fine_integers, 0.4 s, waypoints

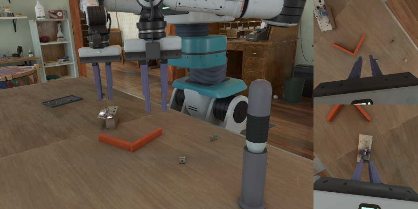R 469 29 86, -1 0 -100, 80 -59 -1, 23. L 470 327 120, 0 0 -100, -81 58 1, 29. Base. Camera 829 835 323, -55 -78 -30, -81 59 -5
46922,2891,8589,-28005,-14121,101,2265,46981,32663,12028,14338,-27926,-72,2867,0,0,0

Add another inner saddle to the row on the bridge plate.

47663,3622,7412,-27929,-14297,48,0,46978,32665,12024,14337,-27921,-57,2867,-9,1,1
